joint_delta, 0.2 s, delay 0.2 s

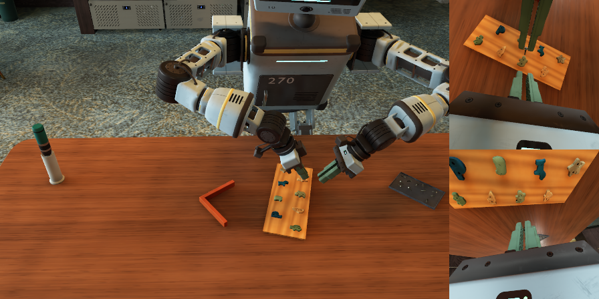R joints 127 33 -107 105 -74 46 -25, 491 -24 101, 0 53 -85, -100 1 1, 6. L joints 121 39 -106 107 -73 39 -35, 484 41 80, 0 -64 -76, -100 1 -2, 10. Torso joints 359. Base. Camera 1353 -278 893, -78 1 -63, 2 100 0

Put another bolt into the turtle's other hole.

R529377459293524663521494 L535583474534462593318501 T504 B500500500
